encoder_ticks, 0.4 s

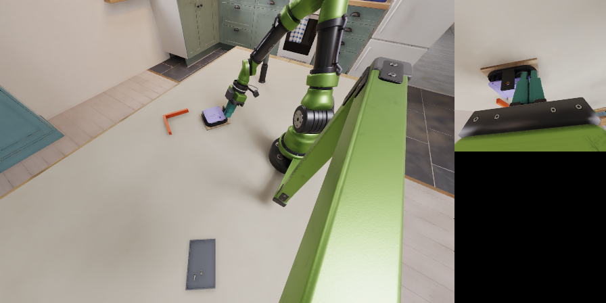R joints 55 24 36 129 14 34 -107, 339 -42 810, 22 36 -91, -84 54 2, 7. Camera 21 439 1297, 33 -49 -81, -83 -56 0
2672,2320,2460,3516,2206,2430,836,7

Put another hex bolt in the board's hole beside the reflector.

2667,2332,2457,3516,2207,2416,840,7
